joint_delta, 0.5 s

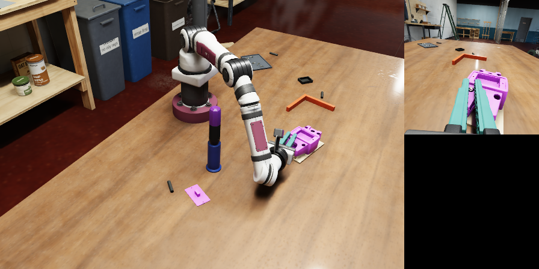R joints 35 81 64 7 129 -18, 389 -36 819, -5 99 -15, 100 5 -1, 9. Camera 630 -968 1528, -42 68 -61, 85 53 0

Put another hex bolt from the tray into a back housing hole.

R502477517494508499501
